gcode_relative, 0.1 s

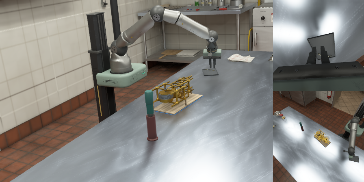R 609 226 824, -12 33 -94, -96 -28 2, 12. Base. Camera 1361 -1894 1443, -51 80 -32, 85 51 -9

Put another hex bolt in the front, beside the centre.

G91 G1 X-1.6 Y14.4 Z-3.0 A1.7 B1.1 C6.6 S22.3
